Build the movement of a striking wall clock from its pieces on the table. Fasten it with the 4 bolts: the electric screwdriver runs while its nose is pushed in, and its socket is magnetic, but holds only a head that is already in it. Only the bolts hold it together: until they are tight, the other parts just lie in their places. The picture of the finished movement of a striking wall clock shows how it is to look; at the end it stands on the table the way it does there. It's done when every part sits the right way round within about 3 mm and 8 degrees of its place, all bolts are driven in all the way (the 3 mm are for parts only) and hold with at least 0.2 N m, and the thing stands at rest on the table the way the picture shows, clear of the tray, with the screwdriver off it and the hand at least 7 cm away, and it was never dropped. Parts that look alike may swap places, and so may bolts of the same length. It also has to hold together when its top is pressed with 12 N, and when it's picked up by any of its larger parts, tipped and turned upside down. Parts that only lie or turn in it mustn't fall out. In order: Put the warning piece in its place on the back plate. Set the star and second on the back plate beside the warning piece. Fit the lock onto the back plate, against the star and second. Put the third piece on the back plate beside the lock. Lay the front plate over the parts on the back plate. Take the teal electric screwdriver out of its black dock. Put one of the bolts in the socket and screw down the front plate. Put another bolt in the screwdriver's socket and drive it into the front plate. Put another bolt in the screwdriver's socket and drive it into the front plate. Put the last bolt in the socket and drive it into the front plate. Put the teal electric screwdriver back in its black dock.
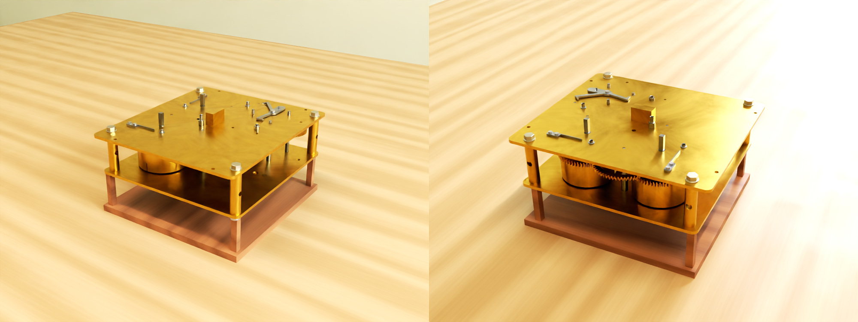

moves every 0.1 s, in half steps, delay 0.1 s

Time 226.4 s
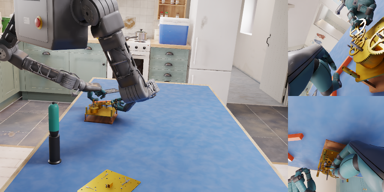C516 R466620623405499531491597476000t514544623i524547625m507547624r490544556e494574527 L444627650529584546412542478001t518465606i518441608m506457574r490460566e325560627

Rt502509497
Ri499497499m499496498
hold
Rt501509497i499497499
hold
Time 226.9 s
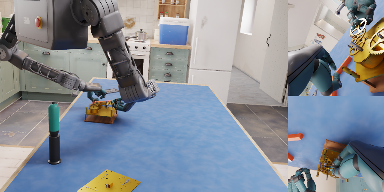C516 R466620623405499531491597476000t514544623i524548625m506546624r490544556e494574527 L444627650529584546412542478001t518465606i518441608m506457574r490460566e325560627

hold
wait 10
Rt500509497
hold
Rt502509497
hold
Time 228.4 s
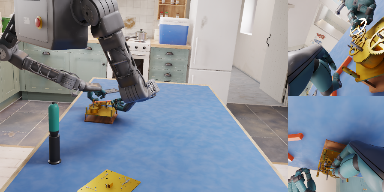C516 R466620623405499531491597476000t514544624i524548625m506546624r490544556e494574527 L444627650529584546412542478001t518465606i518441608m506457574r490460566e325560627

Rt501509497
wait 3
Rt502509497
hold
Rt501509496
hold
hold
Rm500496498
R500498500t501509497
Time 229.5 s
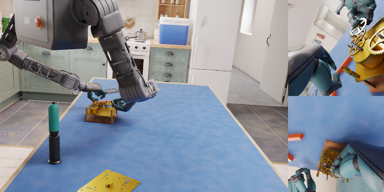C516 R466620623405499531491597476000t514544623i524548625m506546624r490544556e494574527 L444627650529584546412542478001t518465606i518441608m506457574r490460566e325560627

R502494501
R502492499t502509497
R504488499
R505482497
R505474497t500509497
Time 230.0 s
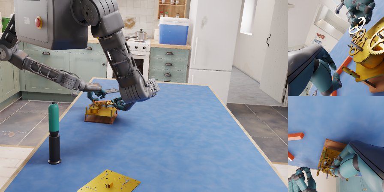C516 R467618623405499531491597476000t515544624i524548625m507546624r490544556e494574527 L444627650529584546412542478001t518465606i518441608m506457574r490460566e325560627

R505464497
R504458499
R502456499
R501462498
R501472498
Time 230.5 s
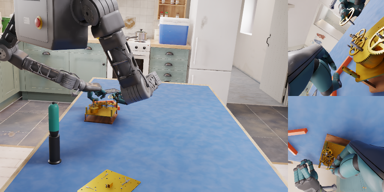C516 R468608622405499531491597476000t515544624i524548625m507546624r490544556e497574524 L444627650529584546412542478001t518465606i518441608m506457574r490460566e325560627

R501482498
Rt500510496
hold
hold
hold
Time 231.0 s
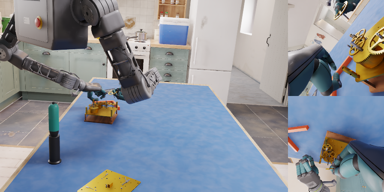C516 R468605622405499531491597476000t515545624i524548625m507546624r490544556e497574524 L444627650529584546412542478001t518465606i518441608m506457574r490460566e325560627

Rt501509497m499496498
hold
hold
Rt500509496
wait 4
Rt502510496
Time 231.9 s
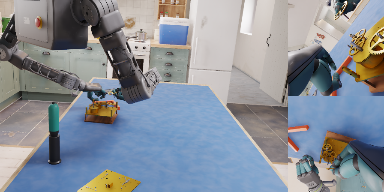C516 R468605622405499531491597476000t515544623i524548625m506546624r490544556e497574524 L444627650529584546412542478001t518465606i518441608m506457574r490460566e325560627

Ri499496498
Rt500510497i499497499
hold
Ri499497499
Rt501509496i499495498
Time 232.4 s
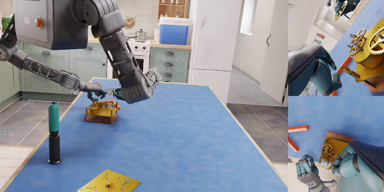C516 R468605622405499531491597476000t515545624i524549625m506546624r490544556e497574524 L444627650529584546412542478001t518465606i518441608m506457574r490460566e325560627

hold
Ri499496499
Ri499498499m499496497
Rm499496498
hold
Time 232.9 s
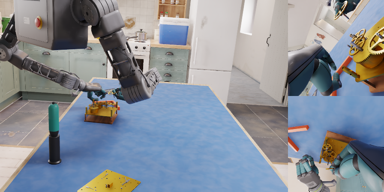C516 R468605622405499531491597476000t515544623i524548625m506545624r490544556e497574524 L444627650529584546412542478001t518465606i518441608m506457574r490460566e325560627

hold
Ri499496499
hold
hold
hold
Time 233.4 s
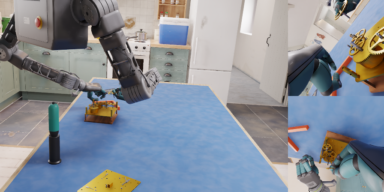C516 R468605622405499531491597476000t515544623i524549625m505545624r490544556e497574524 L444627650529584546412542478001t518465606i518441608m506457574r490460566e325560627

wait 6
Rt500510497
hold
hold
Rt502509496
hold
Rt501509496
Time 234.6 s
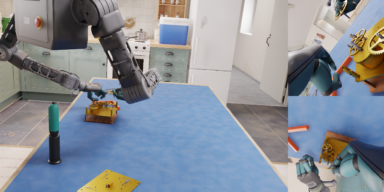C516 R468605622405499531491597476000t514545624i524549625m505545624r490544556e497574524 L444627650529584546412542478001t518465606i518441608m506457574r490460566e325560627

hold
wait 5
R504502499501500498500
R508508500500500494500
R515516498500500487500
R522524496501500482500t500509497
